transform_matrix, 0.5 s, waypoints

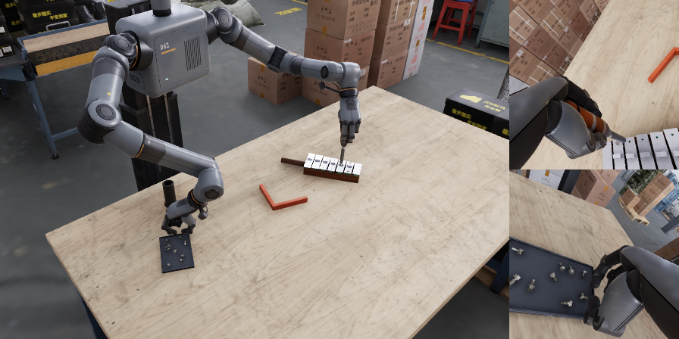R 415 -316 22, -2 -3 -100, -84 -55 3, 3, tips 18 32 108, 25 60 109, 6 44 75, -13 40 67. L 630 285 187, 0 3 -100, -71 70 2, 21, tips 16 -27 123, 25 -65 124, 6 -65 125, -14 -43 56. Base. Camera 1245 -891 991, -53 60 -59, 75 66 -1
right matrix: 0.547 -0.837 -0.020 0.415 -0.837 -0.547 -0.030 -0.316 0.014 0.033 -0.999 0.022; gripper: 0.003; thumb: 0.018 0.032 0.108; index: 0.025 0.060 0.109; middle: 0.006 0.044 0.075; ring: -0.013 0.040 0.067
left matrix: -0.701 -0.713 0.000 0.630 -0.713 0.701 0.032 0.285 -0.023 0.022 -1.000 0.187; gripper: 0.021; thumb: 0.016 -0.027 0.123; index: 0.025 -0.065 0.124; middle: 0.006 -0.065 0.125; ring: -0.014 -0.043 0.056
base: 0.000 0.000 0.000

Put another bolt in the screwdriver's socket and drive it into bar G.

right matrix: 0.547 -0.837 -0.020 0.415 -0.837 -0.547 -0.030 -0.316 0.014 0.033 -0.999 0.023; index: 0.025 0.059 0.109
left matrix: -0.707 -0.707 0.001 0.629 -0.706 0.707 0.032 0.282 -0.023 0.022 -1.000 0.177; gripper: 0.006; thumb: 0.020 -0.058 0.112; index: 0.024 -0.050 0.119; middle: 0.006 -0.049 0.118; ring: -0.013 -0.042 0.057
